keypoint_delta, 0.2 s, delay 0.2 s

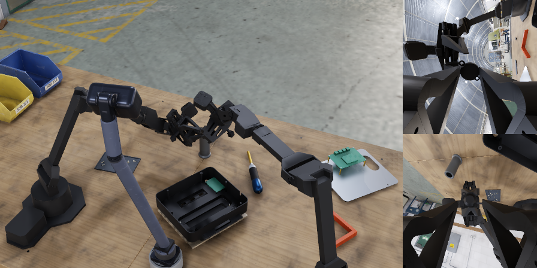R 4 1031 1299, -42 73 54, -54 28 -79, 37. L -23 1062 1329, 72 -34 -60, 43 90 0, 27. Camera 1282, -1 63 78, 100 2 0

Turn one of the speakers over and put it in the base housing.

R498504503 L500500500499496500503504500
